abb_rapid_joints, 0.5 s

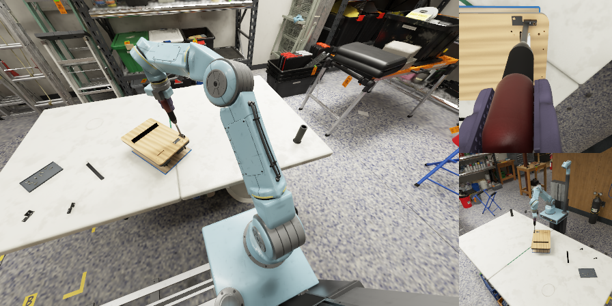R joints -3 42 37 63 -59 104 -136, 618 204 286, -2 -8 -100, -64 -77 7, 34. Torso joints 451. Base. Camera 11 159 673, 59 -21 -78, -34 -94 0
MoveAbsJ [-3.2,41.5,37.1,63.3,-59.4,103.7,-136.4], vmax, fine, tool0;
g_MoveTo 33.8;
Set_torso [451.5];
Set_base [0.0,0.0,0.0];

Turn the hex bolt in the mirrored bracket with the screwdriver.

MoveAbsJ [-2.8,41.4,37.6,63.4,-58.8,103.2,-136.2], vmax, fine, tool0;
g_MoveTo 25.0;
